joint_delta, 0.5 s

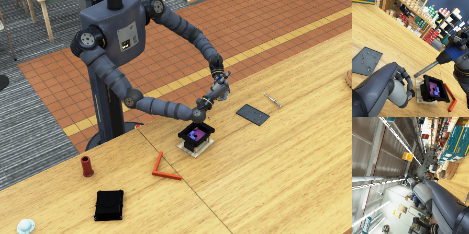R joints 50 -3 -26 45 139 -70 4, 598 86 345, -58 62 53, 78 60 15, 0, tips 70 93 79, 21 38 76, 6 31 68, -11 30 66, -28 41 75. L joints 25 43 -35 103 61 -38 73, 572 116 137, 8 -90 -43, -95 -20 24, 0, tips 18 -41 105, 19 -50 107, 7 -45 63, -10 -43 56, -22 -42 51. Torso joints 679. Base. Camera 1418 -1171 1415, -48 56 -67, 76 65 -1

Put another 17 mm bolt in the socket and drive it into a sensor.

R500501499503499501500500t494503500i500501496m500502495r500502496l500500497 L538456449557236272647501t500506501i499491501m499501508r500501506l501502505 B500500500
